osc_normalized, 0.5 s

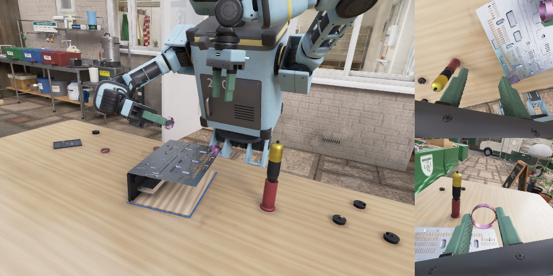R 496 -34 250, -1 99 -15, 92 6 40, 36. L 434 112 342, 1 0 -100, -50 -87 -1, 48. Base. Camera 1105 397 480, -84 -41 -35, -45 89 5

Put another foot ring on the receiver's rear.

[0.093, 0.090, -0.174, -0.455, 0.301, -0.104, 0.52, -0.205, 0.076, 0.272, 0.001, 0.003, 0.001, 0.13, 0.000, 0.000, 0.000]
